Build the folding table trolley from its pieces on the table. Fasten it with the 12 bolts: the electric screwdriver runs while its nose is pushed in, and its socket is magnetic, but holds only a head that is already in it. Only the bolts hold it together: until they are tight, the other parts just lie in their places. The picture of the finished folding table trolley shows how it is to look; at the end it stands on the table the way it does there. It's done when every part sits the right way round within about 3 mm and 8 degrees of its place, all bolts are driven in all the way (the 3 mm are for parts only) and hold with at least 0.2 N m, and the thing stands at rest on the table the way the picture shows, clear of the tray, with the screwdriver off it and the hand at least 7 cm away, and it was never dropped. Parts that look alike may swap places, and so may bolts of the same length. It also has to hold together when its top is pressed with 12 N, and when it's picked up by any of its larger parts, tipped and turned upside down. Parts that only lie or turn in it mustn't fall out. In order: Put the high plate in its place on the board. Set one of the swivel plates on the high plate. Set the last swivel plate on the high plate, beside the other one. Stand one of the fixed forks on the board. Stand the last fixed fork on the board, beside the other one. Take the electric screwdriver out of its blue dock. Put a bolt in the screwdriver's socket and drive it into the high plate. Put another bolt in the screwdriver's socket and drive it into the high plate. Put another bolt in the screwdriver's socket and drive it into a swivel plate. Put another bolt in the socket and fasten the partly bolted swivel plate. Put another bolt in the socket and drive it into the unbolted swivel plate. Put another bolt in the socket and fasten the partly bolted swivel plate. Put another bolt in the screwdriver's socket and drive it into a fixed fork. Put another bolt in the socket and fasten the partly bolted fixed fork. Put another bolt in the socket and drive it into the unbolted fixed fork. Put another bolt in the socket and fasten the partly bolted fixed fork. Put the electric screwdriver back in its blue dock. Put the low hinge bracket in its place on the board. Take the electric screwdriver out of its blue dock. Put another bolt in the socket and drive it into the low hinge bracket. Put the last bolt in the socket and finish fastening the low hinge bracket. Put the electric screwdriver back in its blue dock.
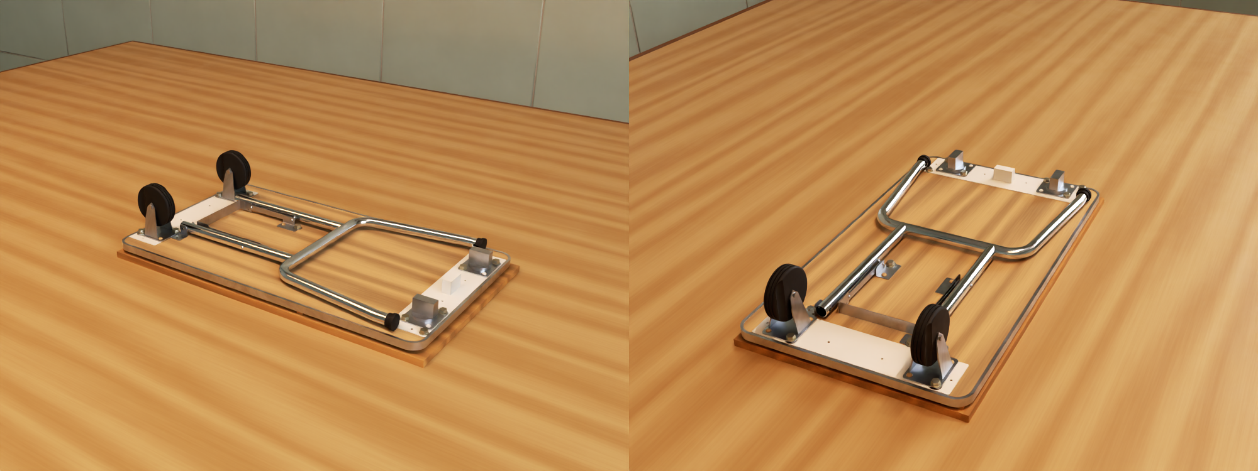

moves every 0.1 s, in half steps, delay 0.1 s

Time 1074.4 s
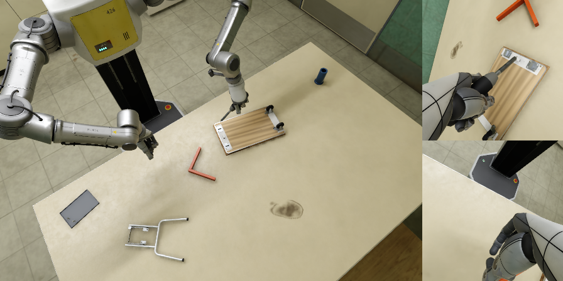C561 R423749370533577445483562577000t518539622i519562624m507547580r489543571e347648356 L522741437529583547480457588000t525417620i526418598m506450585r488462575e523648515

L571464541510506469500
L571464541512506467500
L569466544512506467500
L571468545512506467500
L574472545513506465500e498498518
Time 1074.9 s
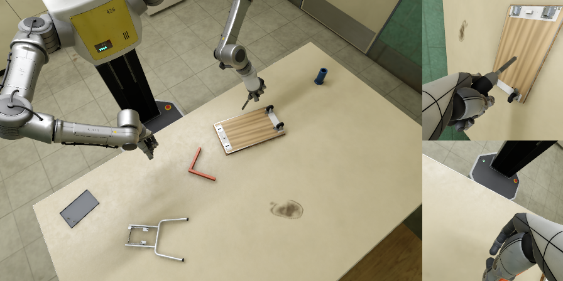C561 R423749370533577445483562577000t518539622i519562624m507547580r489543571e347648356 L544731449554566553472455585000t525417620i526418598m506450585r488462575e523644522

L574478545512508463500
L570488542512508463500
L562512537513508465500
L548536526510506469500
R497500501 L524552511506504480500e506540468
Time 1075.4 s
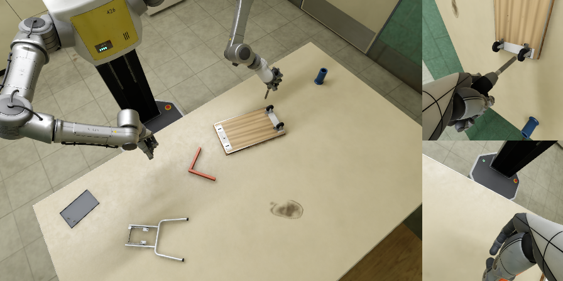C561 R423749370533577445483562577000t518539622i519562624m507547580r489543571e347648356 L565728461574538555462456581000t525417620i526418598m506450585r488462575e522647528

L506560499
L497554493500502500500
L495544497
L498534499
L500526500
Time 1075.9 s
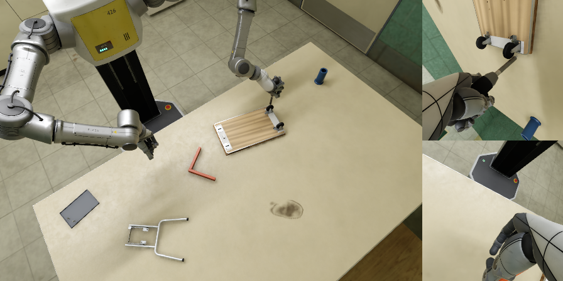C561 R423749370533577445483562577000t518539622i519562624m507547580r489543571e346649356 L569742461578530555460456581000t525417620i526418598m506450585r488462575e524656521

L498514499
hold
hold
hold
hold
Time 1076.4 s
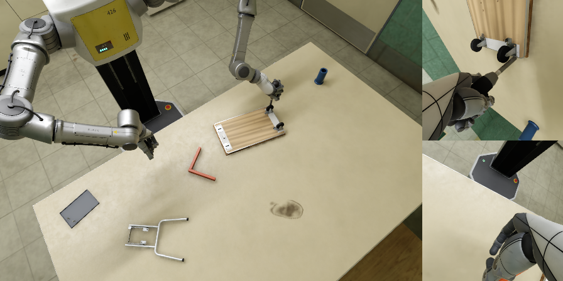C561 R423749370533577445483562577000t518539622i519562624m507547580r489543571e347649356 L569746461578530555460456581000t525417620i526418598m506450585r488462575e524659520

hold
hold
hold
hold
hold
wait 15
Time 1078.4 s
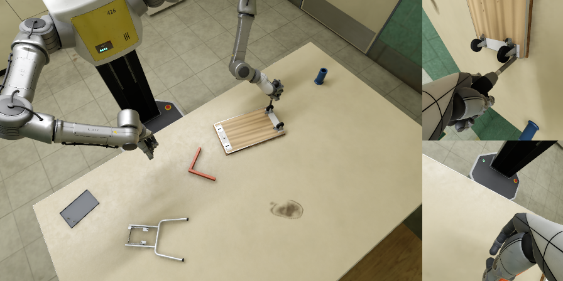C561 R423749370533577445483562577000t518539622i519562624m507547580r489543571e347649356 L569746461578530555460456581000t525417620i526418598m506450585r488462575e524659520

hold
hold
hold
hold
hold
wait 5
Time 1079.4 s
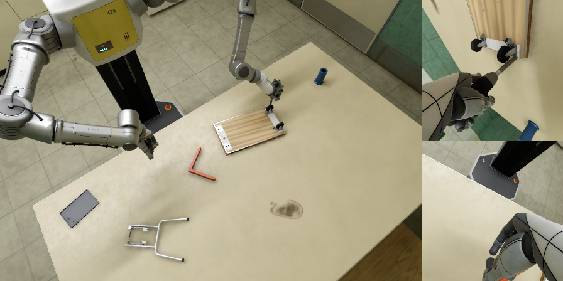C561 R423749370533577445483562577000t518539622i519562624m507547580r489543571e347649356 L569746461578530555460456581000t525417620i526418598m506450585r488462575e524659520

hold
hold
hold
hold
hold
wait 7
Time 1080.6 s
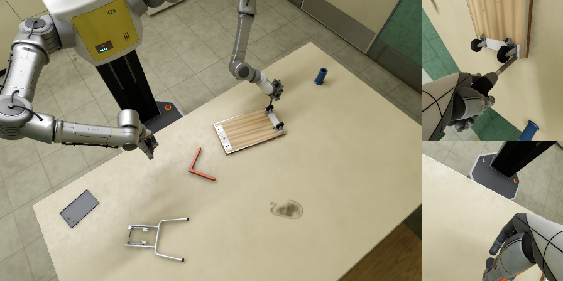C561 R423749370533577445483562577000t518539622i519562624m507547580r489543571e347649356 L569746461578530555460456581000t525417620i526418598m506450585r488462575e524659520

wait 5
L498496499
L500496496
L501496491
L501498491
hold
L498498499
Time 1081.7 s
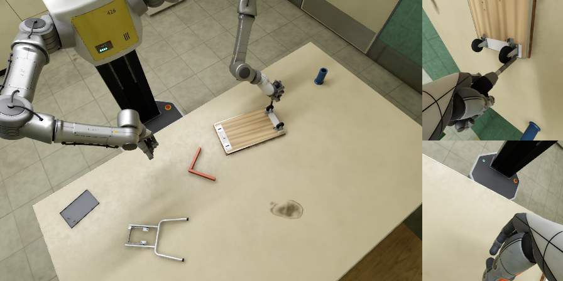C561 R423749370533577445483562577000t518539622i519562624m507547580r489543571e347649356 L570746460578530555460456581000t525417620i526418598m506450585r488462575e524659519

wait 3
L497498501
L496498500
L493498500
L496498502
L501498503
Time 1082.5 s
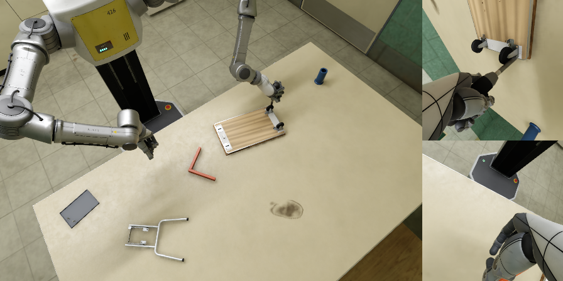C561 R423749370533577445483562577000t518539622i519562624m507547580r489543571e347649356 L570747459578530555460456581000t525417620i526418598m506450585r488462575e524660518

L500496500
L496496500
hold
L496498502
L499496502
